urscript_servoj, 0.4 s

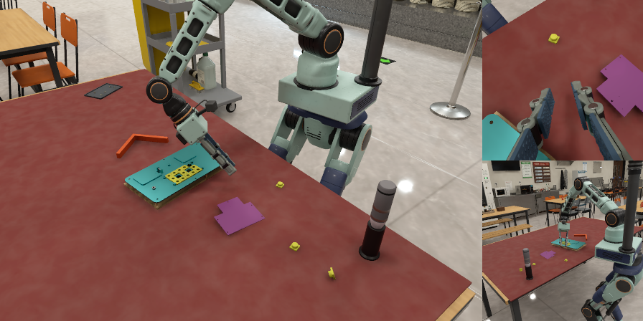R joints 17 50 -2 92 27 71 5, 457 -19 75, -31 54 -78, 68 70 21, 29. Torso joints 329. Base. Camera 1086 568 671, -63 -54 -56, -65 76 -1
servoj([0.2901, 0.8772, -0.0389, 1.5977, 0.4797, 1.2475, 0.0908])
rq_move(201)
set_torso([0.329])
set_base([0.000, 0.000, 0.0000])

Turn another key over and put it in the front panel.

servoj([0.3591, 0.9163, -0.0108, 1.7025, 0.6181, 1.2813, 0.1503])
